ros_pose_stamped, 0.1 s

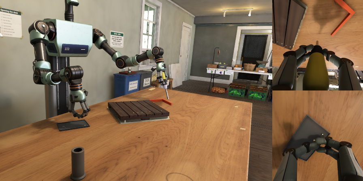R 567 -302 803, 15 4 -99, 94 30 15, 0, tips 0 -5 129, 12 3 130, -12 3 129. L 699 337 938, 35 -7 -93, 4 100 -6, 23, tips 0 20 145, 12 -18 146, -12 -21 146. Base. Camera 1344 -899 1168, -57 79 -21, 80 59 5
right_pose: {position: {x: 0.5675, y: -0.3021, z: 0.8033}, orientation: {x: 0.589, y: 0.804, z: 0.061, w: 0.048}}
right_gripper: {position: 0.0000}
right_thumb: {thumb_x: 0.0000, thumb_y: -0.0050, thumb_z: 0.1286}
right_index: {index_x: 0.0115, index_y: 0.0032, index_z: 0.1300}
right_middle: {middle_x: -0.0115, middle_y: 0.0027, middle_z: 0.1292}
left_pose: {position: {x: 0.6985, y: 0.3369, z: 0.9381}, orientation: {x: 0.015, y: 0.983, z: -0.033, w: 0.178}}
left_gripper: {position: 0.0229}
left_thumb: {thumb_x: 0.0000, thumb_y: 0.0204, thumb_z: 0.1449}
left_index: {index_x: 0.0115, index_y: -0.0179, index_z: 0.1460}
left_middle: {middle_x: -0.0115, middle_y: -0.0213, middle_z: 0.1458}
base: {forward: 0.0000, left: 0.0000, turn_left: 0.000}

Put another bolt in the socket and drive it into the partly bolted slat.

right_pose: {position: {x: 0.5673, y: -0.3022, z: 0.8033}, orientation: {x: 0.589, y: 0.804, z: 0.061, w: 0.048}}
right_thumb: {thumb_x: 0.0000, thumb_y: 0.0010, thumb_z: 0.1246}
right_index: {index_x: 0.0115, index_y: -0.0010, index_z: 0.1278}
right_middle: {middle_x: -0.0115, middle_y: -0.0012, middle_z: 0.1273}
left_pose: {position: {x: 0.6983, y: 0.3366, z: 0.9393}, orientation: {x: 0.015, y: 0.983, z: -0.033, w: 0.179}}
left_gripper: {position: 0.0080}
left_thumb: {thumb_x: 0.0000, thumb_y: -0.0002, thumb_z: 0.1360}
left_index: {index_x: 0.0115, index_y: -0.0019, index_z: 0.1399}
left_middle: {middle_x: -0.0115, middle_y: -0.0038, middle_z: 0.1398}
base: {forward: 0.0001, left: 0.0000, turn_left: 0.000}
